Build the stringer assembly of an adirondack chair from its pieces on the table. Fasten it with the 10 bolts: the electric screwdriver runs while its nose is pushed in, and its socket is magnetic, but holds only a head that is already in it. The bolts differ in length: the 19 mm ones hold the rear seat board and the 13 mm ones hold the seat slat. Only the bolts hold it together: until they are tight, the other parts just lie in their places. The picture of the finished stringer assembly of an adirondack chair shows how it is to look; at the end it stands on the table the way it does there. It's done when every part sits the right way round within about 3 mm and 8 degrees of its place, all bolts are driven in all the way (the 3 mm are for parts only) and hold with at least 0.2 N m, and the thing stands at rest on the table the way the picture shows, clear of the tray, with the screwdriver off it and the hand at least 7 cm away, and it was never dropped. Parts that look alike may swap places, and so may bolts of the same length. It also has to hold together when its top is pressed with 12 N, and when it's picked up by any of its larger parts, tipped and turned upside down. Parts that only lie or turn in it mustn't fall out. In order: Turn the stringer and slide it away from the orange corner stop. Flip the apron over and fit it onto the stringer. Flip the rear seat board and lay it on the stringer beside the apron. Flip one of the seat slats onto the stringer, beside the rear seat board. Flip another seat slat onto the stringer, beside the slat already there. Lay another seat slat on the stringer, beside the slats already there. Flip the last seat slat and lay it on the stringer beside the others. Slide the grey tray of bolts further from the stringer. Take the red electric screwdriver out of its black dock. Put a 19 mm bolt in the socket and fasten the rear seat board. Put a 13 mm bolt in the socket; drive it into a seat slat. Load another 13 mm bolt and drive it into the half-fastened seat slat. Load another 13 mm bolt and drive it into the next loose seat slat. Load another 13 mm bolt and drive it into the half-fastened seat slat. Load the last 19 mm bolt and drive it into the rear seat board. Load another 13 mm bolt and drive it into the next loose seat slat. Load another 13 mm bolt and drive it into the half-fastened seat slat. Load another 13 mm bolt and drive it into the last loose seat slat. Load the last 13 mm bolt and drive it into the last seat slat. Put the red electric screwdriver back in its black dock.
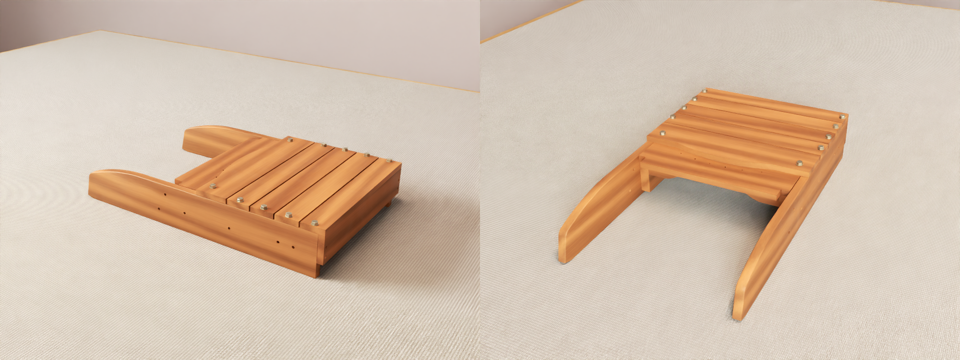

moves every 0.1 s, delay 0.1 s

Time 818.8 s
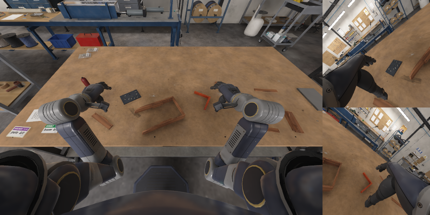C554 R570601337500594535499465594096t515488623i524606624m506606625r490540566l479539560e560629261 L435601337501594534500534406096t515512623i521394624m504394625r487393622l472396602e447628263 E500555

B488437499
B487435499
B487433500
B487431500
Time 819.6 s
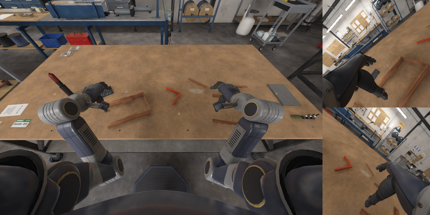C555 R566602332499594535499465594096t515488623i524606624m506606625r490540566l479539560e554630256 L431602333501594534500534406096t515512623i521394624m504394625r487393622l472396602e441630258 E500555

B489440500
B489444500
B490449500
B491455500
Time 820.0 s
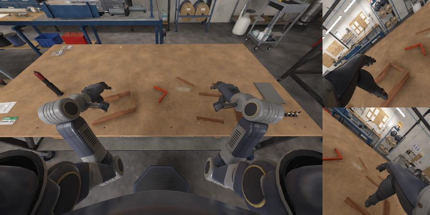C555 R570604336499594535500465594096t515488623i524606624m506606625r490540566l479539560e558632260 L435604337501594534499534406096t515512623i521394624m504394625r487393622l472396602e445631263 E500555

B493461499
B494468500
B495475500
B497483500
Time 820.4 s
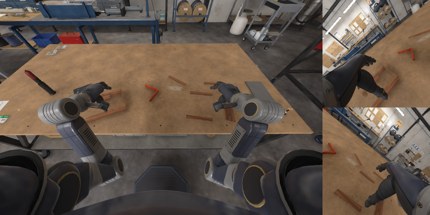C555 R568599337499594535500465594096t515488623i524606624m506606625r490540566l479539560e558627260 L433599338501594534499534406096t515512623i521394624m504394625r487393622l472396602e444627263 E500555

B499491500
hold
hold
hold
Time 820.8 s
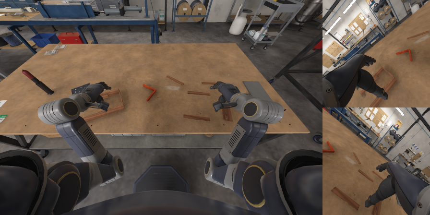C555 R566604336499594535499465594096t515488623i524606624m506606625r490540566l479539560e559632259 L432604336500594534500534406096t515512623i521394624m504394625r487393622l472396602e446631261 E500555

hold
hold
hold
hold
